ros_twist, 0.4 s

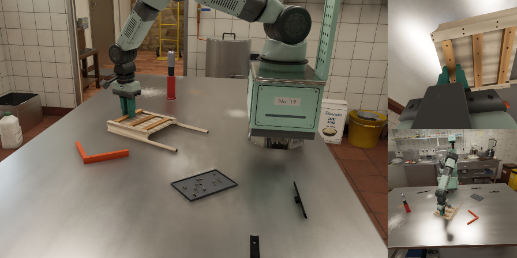R 530 -40 45, -4 -5 -100, -90 44 1, 19. Camera 167 1158 469, 9 -93 -36, -99 -11 3

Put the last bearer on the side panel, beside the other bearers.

twist: {linear: {x: 0.004, y: 0.002, z: -0.006}, angular: {x: 0.11, y: -0.07, z: 0.02}}
gripper: {position: 0.000}
